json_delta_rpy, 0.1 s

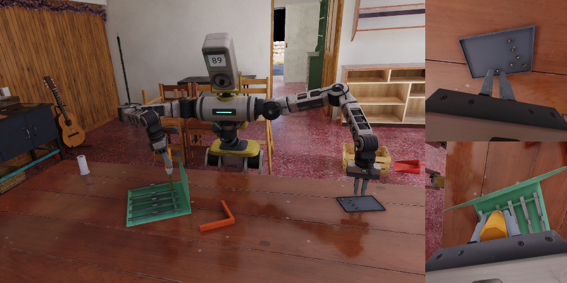R 389 -186 915, -10 24 -96, 91 40 1, 33. L 309 588 798, -1 0 -100, -12 -99 0, 14. Base. Camera 1347 304 1417, -89 -27 -37, -26 96 -6

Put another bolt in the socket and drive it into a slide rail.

{"right": {"grip": 0.21}}
